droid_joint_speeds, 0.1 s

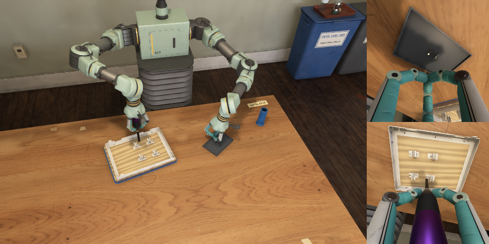R joints 108 36 -111 93 -107 96 -55, 538 -211 168, 1 -2 -100, -19 -98 2, 24, tips 0 -22 145, 17 8 144, -17 8 144. L joints 77 32 -84 76 -119 98 21, 567 172 40, -8 -19 -98, 98 14 -11, 0, tips 0 8 131, 7 -4 131, -6 -4 131. Torso joints 301. Base. Camera 1464 -190 1165, -67 15 -73, 20 98 2

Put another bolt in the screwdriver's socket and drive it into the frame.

[0.17, -0.01, 0.01, -0.04, 0.07, 0.15, -0.11, 0.94, 0.000, 0.000, 0.000, 0.000, 0.000, 0.000, 0.000, 0.000, 0.000, 0.16, 0.05, 0.00, 0.10, 0.04, 0.15, 0.00, 1.00, 0.000, 0.000, 0.000, 0.000, 0.000, 0.000, 0.000, 0.000, 0.000, 0.000, 0.000, 0.000, 0.00]
